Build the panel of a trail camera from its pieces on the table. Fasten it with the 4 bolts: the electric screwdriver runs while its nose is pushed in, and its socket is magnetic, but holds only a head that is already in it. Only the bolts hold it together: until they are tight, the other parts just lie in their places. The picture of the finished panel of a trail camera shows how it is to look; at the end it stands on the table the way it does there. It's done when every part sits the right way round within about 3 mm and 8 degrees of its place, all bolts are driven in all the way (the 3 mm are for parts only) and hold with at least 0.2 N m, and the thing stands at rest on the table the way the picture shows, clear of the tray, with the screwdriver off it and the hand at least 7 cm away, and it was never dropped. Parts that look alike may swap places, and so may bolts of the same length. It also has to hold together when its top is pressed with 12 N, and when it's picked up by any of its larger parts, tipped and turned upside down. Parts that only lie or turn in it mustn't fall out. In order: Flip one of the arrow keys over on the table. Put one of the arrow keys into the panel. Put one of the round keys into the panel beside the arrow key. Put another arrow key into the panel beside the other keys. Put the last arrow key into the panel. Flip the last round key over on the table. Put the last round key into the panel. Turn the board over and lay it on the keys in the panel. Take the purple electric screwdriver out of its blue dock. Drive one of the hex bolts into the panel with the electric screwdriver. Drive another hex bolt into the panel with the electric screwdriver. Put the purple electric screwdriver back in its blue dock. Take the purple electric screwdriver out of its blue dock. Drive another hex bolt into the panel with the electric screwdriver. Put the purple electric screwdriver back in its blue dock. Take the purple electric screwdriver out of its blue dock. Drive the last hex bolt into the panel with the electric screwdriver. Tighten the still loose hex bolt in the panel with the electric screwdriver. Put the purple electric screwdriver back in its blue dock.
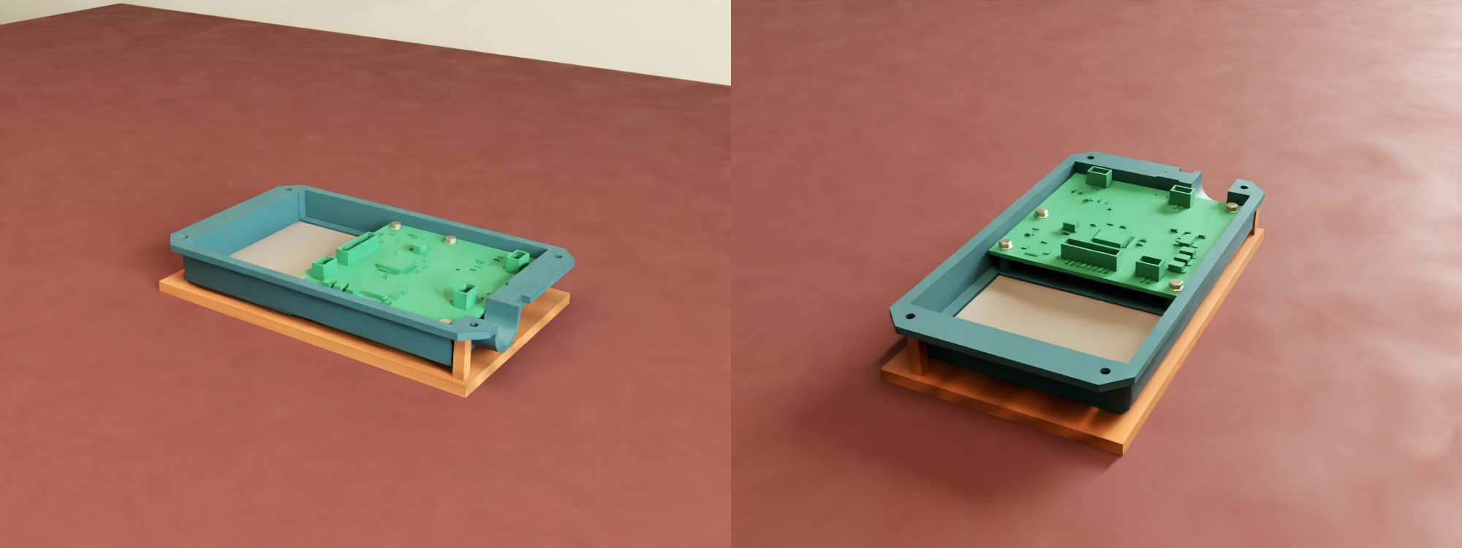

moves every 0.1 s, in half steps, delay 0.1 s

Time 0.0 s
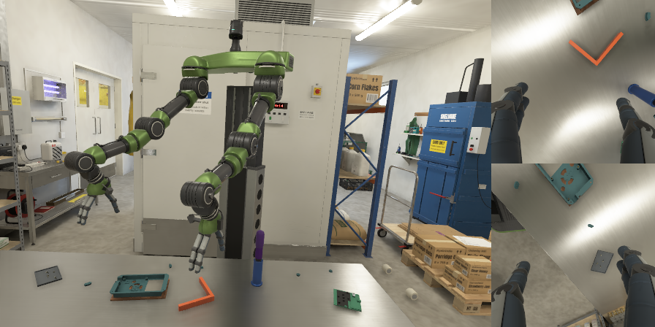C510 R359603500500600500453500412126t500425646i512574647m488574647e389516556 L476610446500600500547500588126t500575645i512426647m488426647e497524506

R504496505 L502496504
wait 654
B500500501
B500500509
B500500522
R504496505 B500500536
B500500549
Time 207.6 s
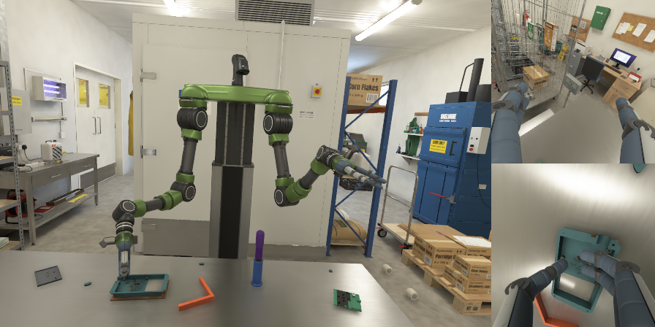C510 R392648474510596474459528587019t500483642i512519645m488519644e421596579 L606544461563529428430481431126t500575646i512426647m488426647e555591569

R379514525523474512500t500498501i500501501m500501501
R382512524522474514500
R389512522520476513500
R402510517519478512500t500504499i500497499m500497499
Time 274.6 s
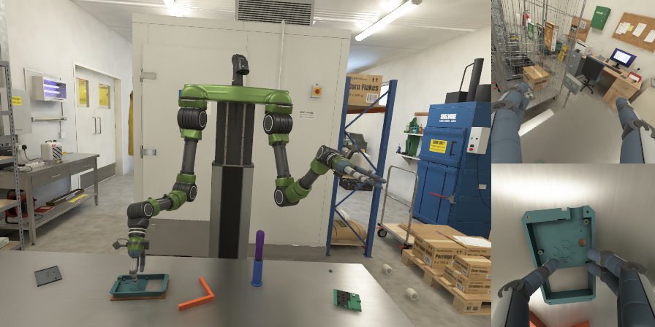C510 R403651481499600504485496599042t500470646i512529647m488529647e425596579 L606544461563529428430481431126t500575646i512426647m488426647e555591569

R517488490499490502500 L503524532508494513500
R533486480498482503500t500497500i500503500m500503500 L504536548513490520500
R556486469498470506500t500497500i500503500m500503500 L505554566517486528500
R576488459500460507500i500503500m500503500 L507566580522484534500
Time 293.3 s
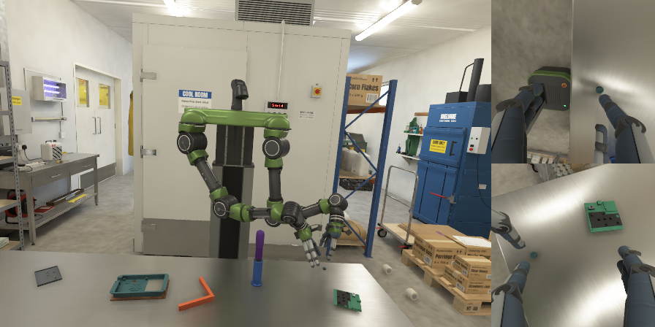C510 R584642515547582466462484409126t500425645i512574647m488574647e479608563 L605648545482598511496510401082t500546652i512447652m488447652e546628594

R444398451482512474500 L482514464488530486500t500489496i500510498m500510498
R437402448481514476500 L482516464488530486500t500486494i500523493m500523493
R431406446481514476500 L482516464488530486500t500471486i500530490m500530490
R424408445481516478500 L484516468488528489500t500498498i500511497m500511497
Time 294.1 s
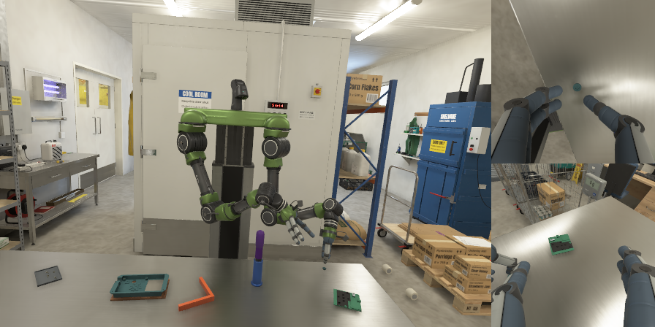C510 R564611497558559444444480420126t500425645i512574647m488574647e464616564 L600653534498600502467501406032t500525645i512476647m488476647e542628596

R401432446484520485500
R399438445484520488500
R396444445486522489500
R392450447487522490500
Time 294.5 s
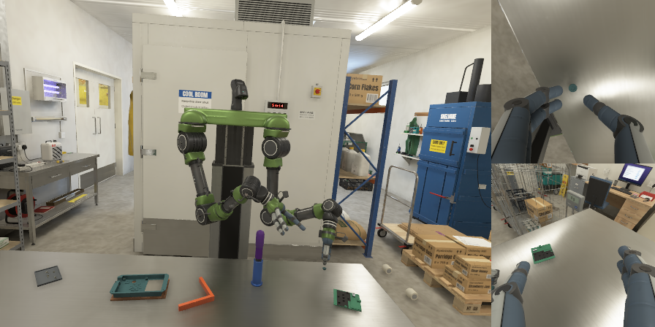C510 R548599488556549434434478428126t500425645i512574647m488574647e458619563 L600654532500600500464500407030t500524645i512477646m488476646e542628597

R391456449489522492500
R387462451490522493500
R386466452491524496500
R382472454491524496500
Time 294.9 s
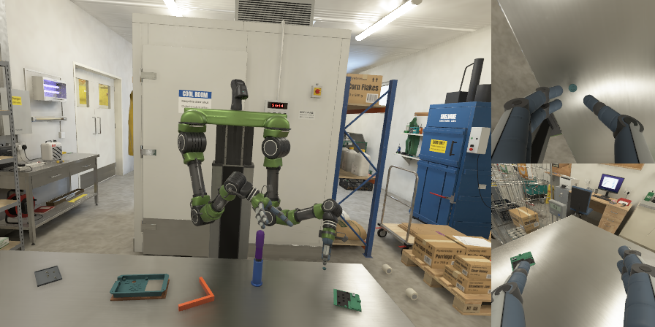C510 R531591479550542424425477438126t500425645i512574647m488574647e451620563 L600654532499600500464500407030t500524645i512477646m488477646e542628597

R379478455492526497500
R376486455494526498500
R375494457496526499500
R377500458497526500500
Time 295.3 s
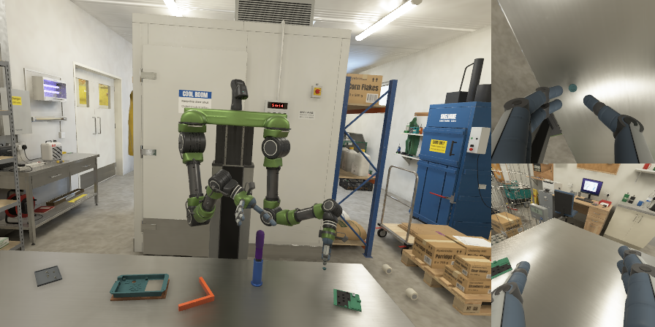C510 R511588470540538417417477450126t500425645i512574647m488574647e445622564 L600654532499600500464500407030t500524645i512477646m488477646e542628597

R379506462499526502500
R380510467500528500500
R377514471502528501500
R375520474502528501500
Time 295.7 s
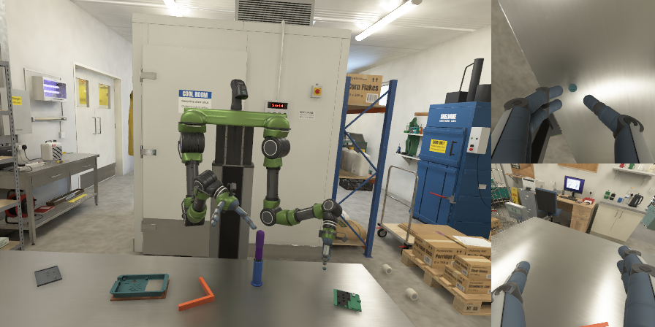C510 R491588463528537411411476462126t500425645i512574647m488574647e440623565 L600654532499600500464500407030t500524645i512477646m488477646e542628597

R374522475503526502500
R374526478506526502500
R374530478506526502500
R374536481509526502500
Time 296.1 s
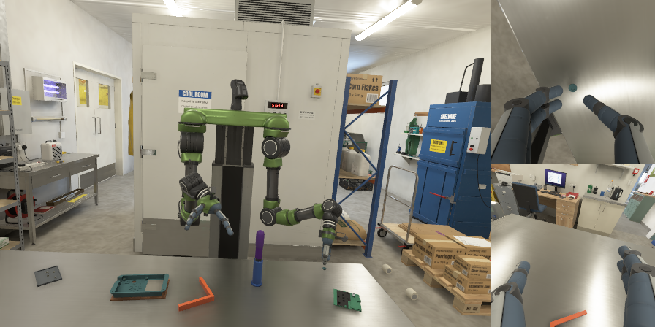C510 R471592458514539409406476475126t500425645i512574647m488574647e435624567 L600654532499600500464500407030t500524645i512477646m488477646e542628597

R376540482509526502500
R378544486512526501500
R381548489512526501500
R385552494513526500500
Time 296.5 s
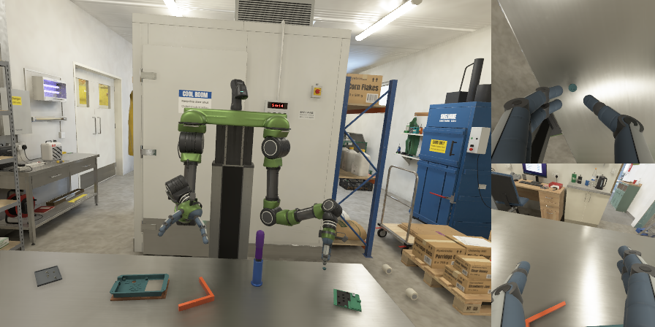C510 R450598455501543410404476487126t500425645i512574647m488574647e430625569 L600654532500600500464500407030t500524645i512477646m488477646e542628597

R390554497513524500500
R399554502513522500500
R413552503513518500500
R432544504512514501500
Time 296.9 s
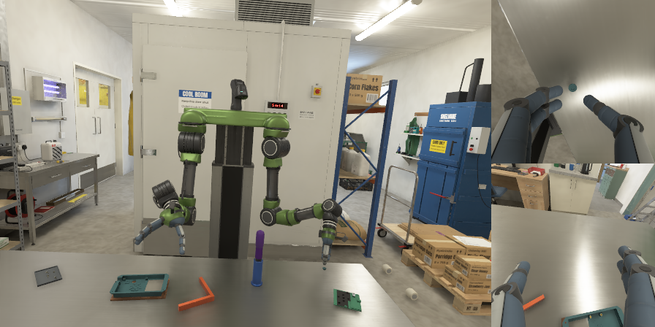C510 R432608453489550414403477499126t500425645i512574647m488574647e427625571 L600654532500600500464500407030t500524645i512477646m488477646e542628597

R452534504510510500500
R469522504506508499500
R485512504
R493506502
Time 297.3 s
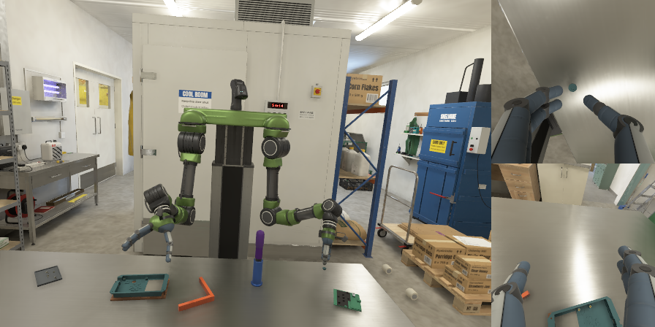C510 R423614454484555418403477504126t500425645i512574647m488574647e426626572 L600653532500600500464500407030t500524645i512477646m488477646e542628597

hold
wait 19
Lt500498500i500501500m500501500
L499504502t500497499i500502499m500502499
L499512502t500490497i500507498m500507498
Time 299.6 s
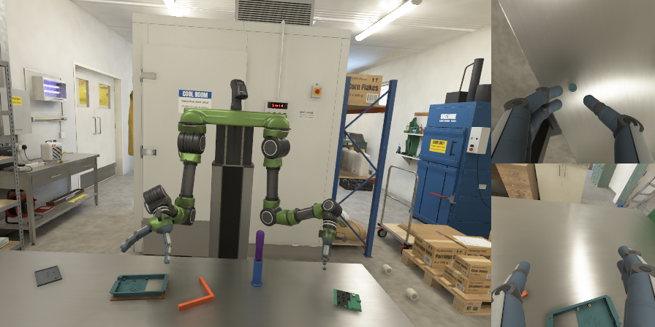C510 R422615454483555418403477505126t500425645i512574647m488574647e426626573 L600653532500600500464500407029t500523645i512477646m488477646e542628597

L499524502t500483493i500514496m500514496
L502536501t500477490i500519494m500519494
L502538501t500482492i500516495m500516495
L500536503t500487495i500512496m500512496
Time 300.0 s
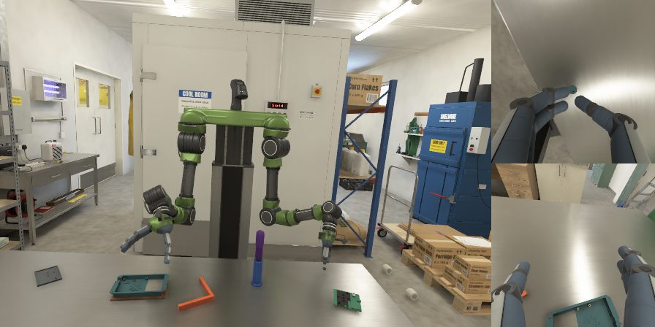C510 R422615454483555418403477505126t500425645i512574647m488574647e426626573 L600657532500600500464500407001t500507639i512489643m488489643e541628597

L499524502t500517508i500489505m500489505
L499516502
Lt500516507
hold
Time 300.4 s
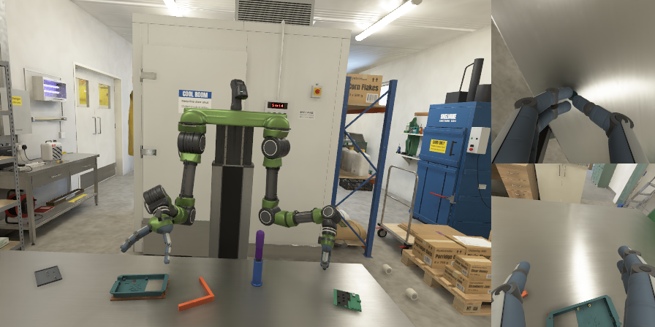C510 R422615454483555418403477505126t500425645i512574647m488574647e426626573 L600662532499600500464500407007t500512643i512488645m488488645e540628598

Lt500502501
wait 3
Lt500496500i500503500m500503500
Lt500495500i500504500m500504500
hold
Lt500495500i500504500m500504500
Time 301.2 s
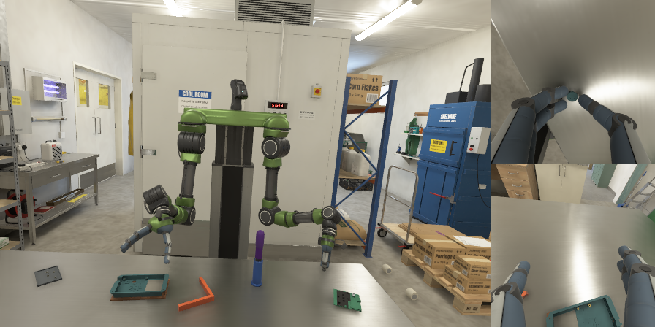C510 R422615454483555418403477505126t500425645i512574647m488574647e426626573 L600662532500600500464500407013t500515645i512485646m488485646e540628598

Lt500495500i500504500m500504500
Lt500495500i500504500m500504500
Lt500499500i500504500m500504500
Lt500501500i500505500m500504500
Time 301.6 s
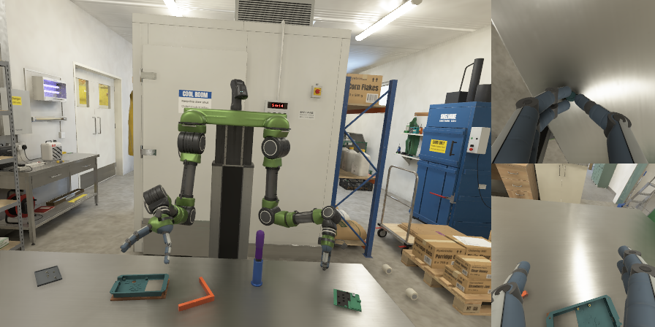C510 R422615454483555418403477505126t500425645i512574647m488574647e426626573 L600662532500600500464500407003t500510646i512489647m488490646e540628598

Li500505500m500504500
Li500506500m500505500
Lt500496499i500502499m500501500
Lt500494498i500503498m500501499
L500502500
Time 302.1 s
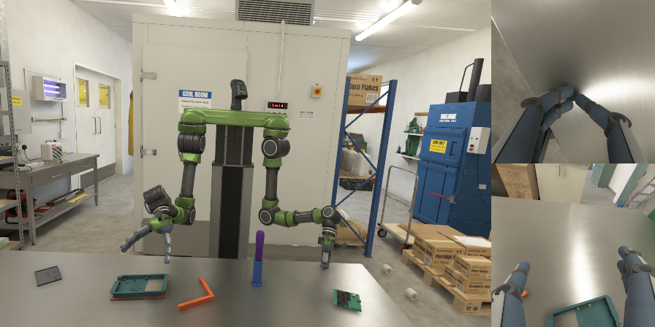C510 R422615454483555418403477505126t500425645i512574647m488574647e426626573 L600662532500600500464500407001t500511646i512492647m488494647e540628598

Lt500495498i500504498m500502499
hold
L499500502
L499494502
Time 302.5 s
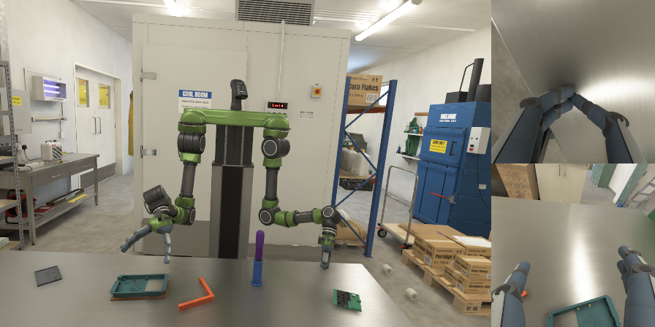C510 R422615454483555418403477505126t500425645i512574647m488574647e426626573 L600662532500600500464500407000t500506644i512492646m488493646e540628598

L499488502
L499476502
L500470500
L500472503
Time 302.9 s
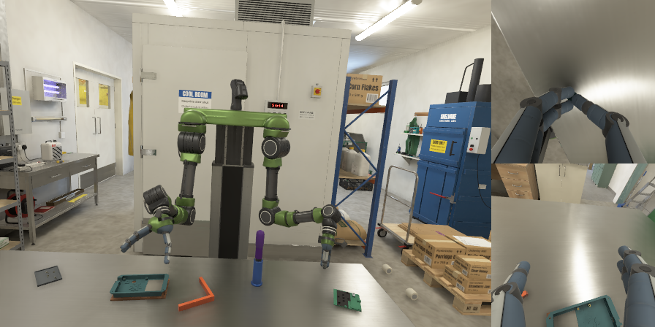C510 R422615454483555418403477505126t500425645i512574647m488574647e426626573 L600659532500600500464500407000t500507644i512493646m488494646e540628598

L500478503
hold
hold
hold
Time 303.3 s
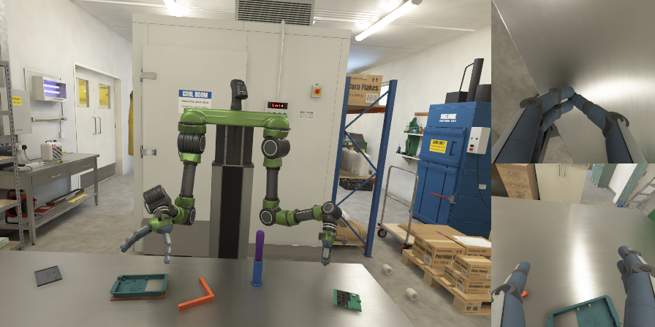C510 R422615454483555418403477505126t500425645i512574647m488574647e426626573 L600656532500600500464500407000t500507644i512493646m488494646e541628597

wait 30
R499496502 L498496499500500497500
R492490501497502500500 L496490495498502496500
R484482501494504501500 L491480488495506494500
R472470501490508500500 L482466477490510493500
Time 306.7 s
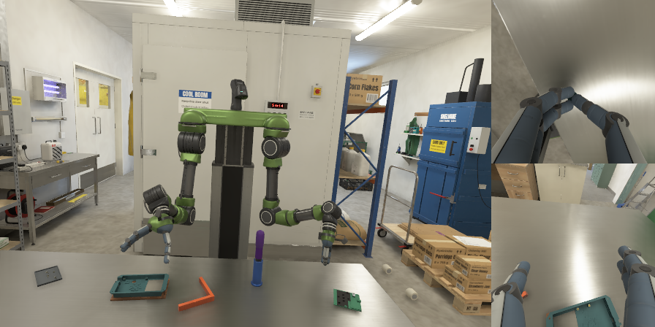C510 R421614454483555418403477505126t500425645i512574647m488574647e426626572 L600656532501600500463500407000t500507644i512493646m488494646e541628597

R458458499484510501500 L474450465486514489500
R442440497478514499500 L462434451482518484500
R432424494473518500500 L452422441479524482500
R424412495468522499500 L439416435476528482500
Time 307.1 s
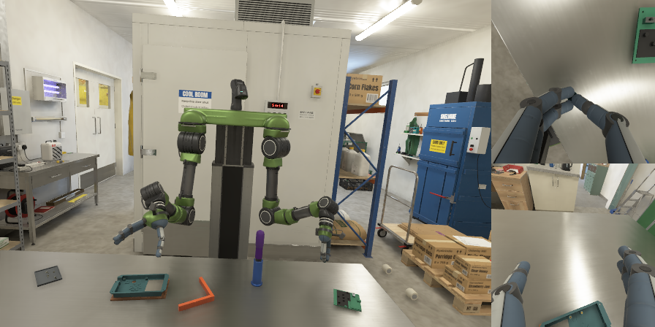C510 R414607453478547415403478513126t500425645i512574647m488574647e425626573 L596648525508599492456496410000t500507644i512493646m488494646e540628598

R421408496468522499500 L431414431475530484500
R418406496467522500500 L427414431474530485500
R416406495467522500500 L424418431475530486500
R418406496467524500500 L421422436474530488500
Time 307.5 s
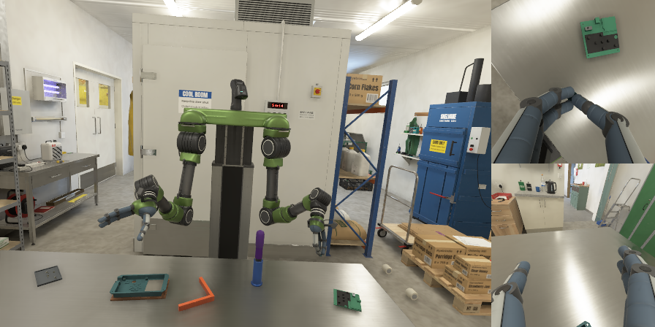C510 R399590451466530411406483530126t500425645i512574647m488574647e422625570 L584632512515596475439489421000t500507644i512493646m488494646e541628596

R420404497466524499500 L415426439476532489500
R421408499468524499500 L412430441474532491500
R427414498468520499500 L406432442476532492500
R435426497473518500500 L404434445478532493500
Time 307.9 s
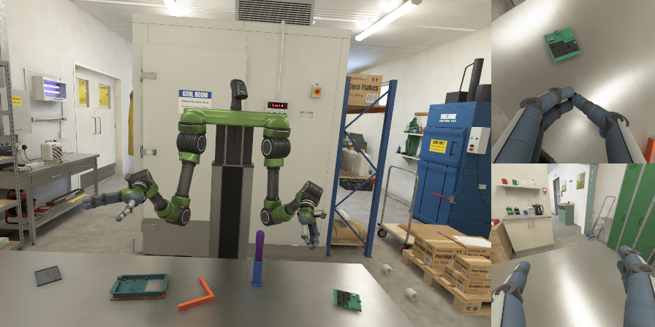C510 R388576451456516412410490543126t500425645i512574647m488574647e420624567 L571622502516591461427484433000t500507644i512493646m488494646e542628594

R448440499477516500500 L401434449478532496500
R463456500484512501500 L400434450478532496500
R477470500490508500500 L398436453480532497500
R489482502 L394436458480532497500
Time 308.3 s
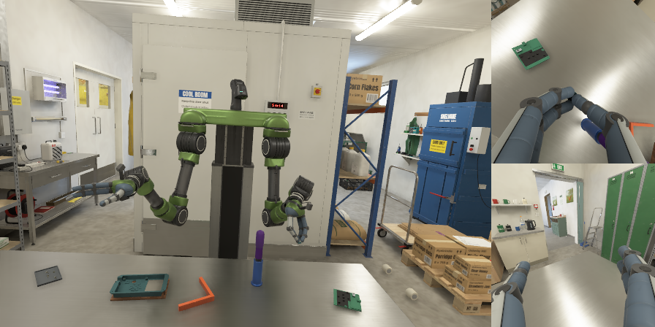C510 R379567450449506414414495551126t500425645i512574647m488574647e417622564 L555611493511585448416480449000t500507644i512493646m488494646e543628590

L392440461480532500500
L389442465482532501500
L388444466482532501500
L384448471483532502500
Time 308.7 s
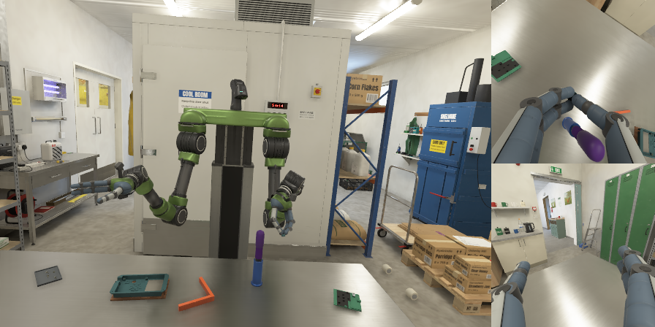C510 R378565450448505415415496552126t500425645i512574647m488574647e416622563 L537601486502579439408477467000t500507644i512493646m488494646e543627582

L382450474485532504500
L378454479486532505500
L379456482486530505500
L379460482489530504500
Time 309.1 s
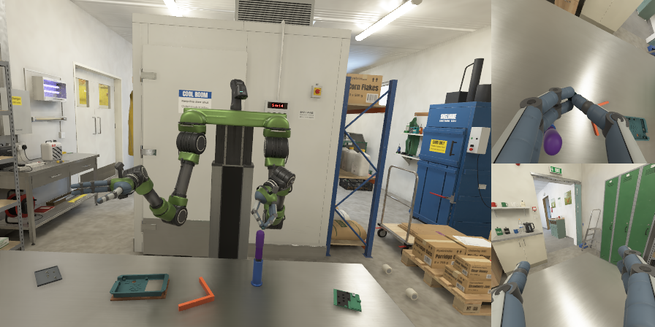C510 R378565450448505415415496552126t500425645i512574647m488574647e416622563 L518593481490574433405474486000t500507644i512493646m488494646e541625575

L379462485491530506500
L378466486494530505500
L376470489495530506500
L373476493496530505500
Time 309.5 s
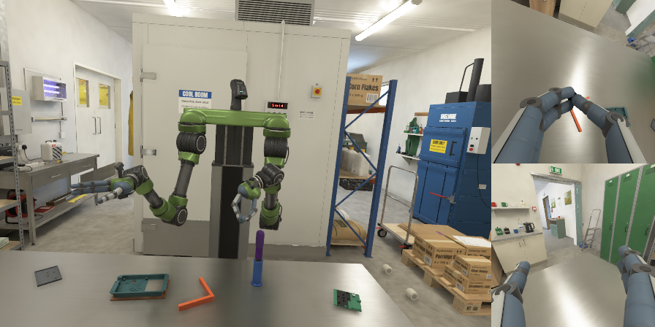C510 R378566450448505415415496552126t500425645i512574647m488574647e416622563 L497588477477570432404471503000t500507644i512493646m488494646e536623567

L374482495499530504500
L374488498501530506500
L374492501504528505500
L373498503505528504500
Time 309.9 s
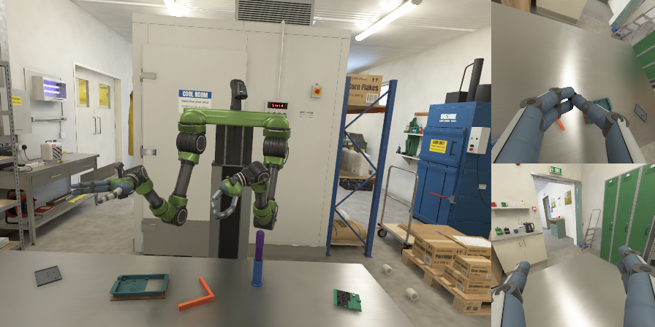C510 R378566450448505415415496552126t500425645i512574647m488574647e416622563 L476585476465569437407469519000t500507644i512493646m488494646e529619560

L374504505508526503500
L374512505510526503500
L375520504512524501500
L375530507516522499500
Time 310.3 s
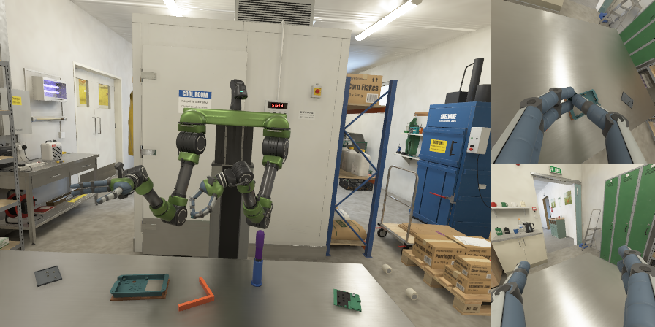C510 R378566450448505415415496552126t500425645i512574647m488574647e416622563 L455586476455571446411467530000t500507644i512493646m488494646e521616555

L377540508517522498500
L380550510520520497500
L384558511521520496500
L388566509523518492500
